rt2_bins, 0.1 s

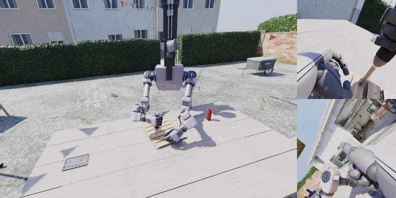R 605 -24 213, -46 89 1, 89 46 4, 0, tips 65 96 80, 21 36 67, 5 32 62, -11 31 61, -28 43 72. L 650 -22 59, -30 -74 -60, -94 32 7, 3, tips 15 -33 108, 22 -59 109, 5 -43 74, -11 -40 66, -27 -37 60. Base. Camera 1457 9 734, -90 -16 -41, -15 99 -5

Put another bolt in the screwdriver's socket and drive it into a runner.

0 128 128 128 128 128 128 255 128 128 128 128 128 128 128 128 128 128 128 128 128 128 128 128 128 128 128 128 128 247 128 128 128 128 128 128 128 128 128 128 128 128 128 128 128 128 128 128
